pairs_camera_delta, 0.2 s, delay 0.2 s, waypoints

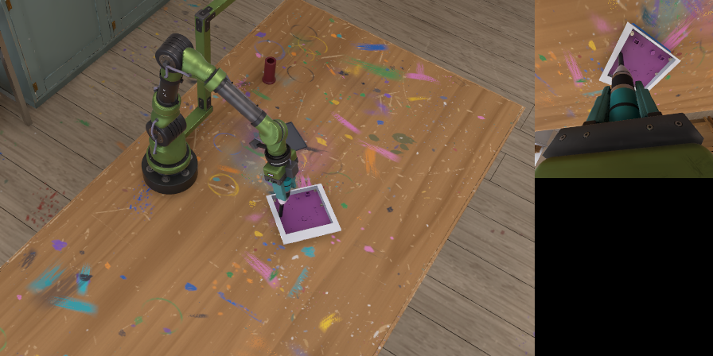R 51 32 1819, 16 68 72, 53 -67 52, 41. Camera 1657, 6 -58 -81

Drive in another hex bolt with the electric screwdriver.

position x=+0 y=+1 z=+2 rotation rx=+0.1 ry=+0.0 rz=+0.0 grip=-9
